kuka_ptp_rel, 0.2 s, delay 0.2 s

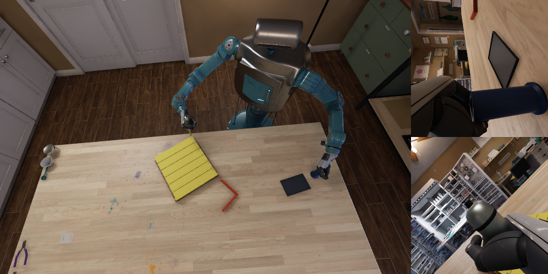R joints 49 33 -28 83 114 -49 25, 597 -108 238, -21 98 -5, 98 21 -6, 0, tips 35 64 103, 20 38 68, 6 37 67. L joints -32 31 49 120 46 -39 -50, 353 601 80, 33 66 -68, -93 35 -12, 0, tips 15 -48 119, 21 -55 123, 5 -55 122. Torso joints 235. Base. Camera 955 301 1157, -32 -32 -89, -62 78 -6

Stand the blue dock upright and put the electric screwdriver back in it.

R: PTP_REL {A1 -0.02, A2 0.01, A3 0.04, A4 -0.03, A5 0.05, A6 -0.04, A7 -0.05}
L: PTP_REL {A1 -0.30, A2 0.01, A3 1.00, A4 1.49, A5 -0.07, A6 -1.36, A7 0.86}
L: SET_thumb({thumb_x 0.1, thumb_y -1.2, thumb_z -0.3})
L: SET_index({index_x -0.2, index_y 1.0, index_z -0.6})
L: SET_middle({middle_x -0.1, middle_y 2.1, middle_z -0.2})
